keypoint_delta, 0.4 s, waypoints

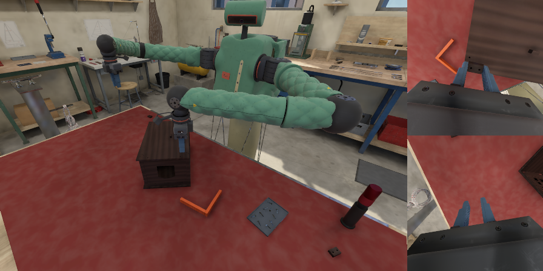R -490 352 1029, 0 100 0, 81 0 -59, 26. L -83 459 596, -1 100 0, -7 0 100, 33. Base. Camera 1434, 1 56 83, 100 -1 0

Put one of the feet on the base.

R500500500500500499500500499 L516516500503499467499499532 B500500499
